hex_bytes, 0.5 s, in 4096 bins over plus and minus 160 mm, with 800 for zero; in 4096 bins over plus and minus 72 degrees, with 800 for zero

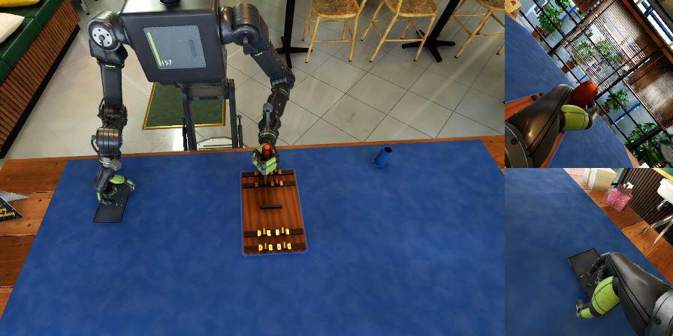R -479 788 390, 25 96 -12, -80 14 -58, 39, tips 16 9 120, 15 82 117, 7 44 74, -10 40 66, -21 39 60. L -18 639 399, -70 -5 -71, -71 11 69, 0, tips 35 -64 102, 20 -37 68, 5 -36 68, -9 -32 64, -22 -30 62. Base. Camera 824, -2 85 53, 100 2 0

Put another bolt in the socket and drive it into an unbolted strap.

7E88B681976680D89BE918118D77B281C70F7E0800800800800800800800800800800800800800800800FFF800800800800800800800800800800800800800800800800800800
